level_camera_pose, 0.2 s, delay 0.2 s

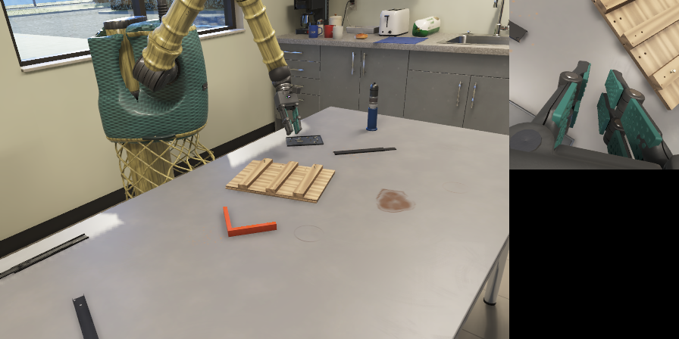R 116 515 1463, 16 79 -59, -95 -3 -30, 21. Base. Camera 1374, -3 42 91, 100 6 0
R529629616516579441405497470021 B500500500

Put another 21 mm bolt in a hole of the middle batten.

R538633628523593472427497432025
